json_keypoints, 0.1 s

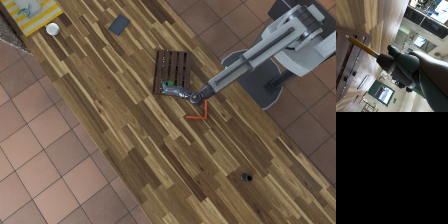R 743 -259 172, -32 -91 -26, 95 -30 -11, 0, tips 64 97 78, 21 44 88, 5 35 82, -11 34 77, -28 41 74. Base. Camera 1005 122 1434, -11 -17 -98, -79 61 -2
{"arm": {"points": [781.1, -149.5, 203.1, 733.4, -255.9, 173.1, 752.3, -261.9, 170.8], "thumb": [64.2, 96.8, 78.2], "index": [21.3, 43.9, 87.6], "middle": [4.9, 34.6, 81.7], "ring": [-11.3, 34.3, 77.4], "little": [-27.6, 41.3, 73.5]}, "base": [0.0, 0.0, 0.000]}

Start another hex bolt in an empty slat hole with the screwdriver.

{"arm": {"points": [781.2, -149.5, 204.1, 733.4, -255.7, 173.6, 752.3, -261.7, 171.3], "thumb": [64.9, 95.5, 79.4], "index": [21.3, 41.4, 81.7], "middle": [5.0, 33.7, 73.9], "ring": [-11.4, 33.7, 71.9], "little": [-27.4, 40.5, 71.6]}}
